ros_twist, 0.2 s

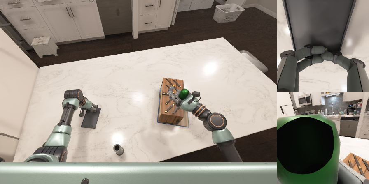R 473 -157 299, 76 65 -3, 65 -76 -1, 0, tips 0 7 136, 12 -31 59, -12 -31 60. L 496 331 2, 12 -7 -99, 5 100 -7, 0, tips 0 6 128, 12 -5 129, -12 -5 130. Base. Head 0 56. Camera 122 1 786, 56 0 -83, 0 -100 0

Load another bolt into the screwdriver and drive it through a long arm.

right_twist: {linear: {x: 0.000, y: 0.000, z: 0.000}, angular: {x: 0.00, y: 0.00, z: 0.00}}
right_gripper: {position: 0.000}
right_thumb: {thumb_x: 0.000, thumb_y: 0.000, thumb_z: 0.000}
right_index: {index_x: 0.000, index_y: 0.000, index_z: 0.000}
right_middle: {middle_x: 0.000, middle_y: 0.000, middle_z: 0.000}
left_twist: {linear: {x: 0.000, y: 0.000, z: 0.000}, angular: {x: 0.00, y: 0.00, z: 0.00}}
left_gripper: {position: 0.000}
left_thumb: {thumb_x: 0.000, thumb_y: 0.000, thumb_z: 0.000}
left_index: {index_x: 0.000, index_y: 0.000, index_z: 0.000}
left_middle: {middle_x: 0.000, middle_y: 0.000, middle_z: 0.000}
cmd_vel: {linear: {x: 0.000, y: 0.000}, angular: {z: 0.00}}
head: {pan: 0.00, tilt: 0.00}
